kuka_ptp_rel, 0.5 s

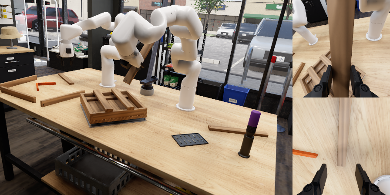R joints 2 -47 -60 150 -44 66 -97, 210 -614 151, 0 0 -100, -94 34 0, 58. L joints 5 31 2 71 27 128 15, 456 171 308, -79 -27 -55, -13 95 -27, 37. Camera 1324 738 522, -82 -46 -34, -51 85 9

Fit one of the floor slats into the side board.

R: PTP_REL {A1 0.25, A2 0.74, A3 -1.15, A4 -0.72, A5 0.25, A6 -0.38, A7 0.27}
L: GRIP(0.0)
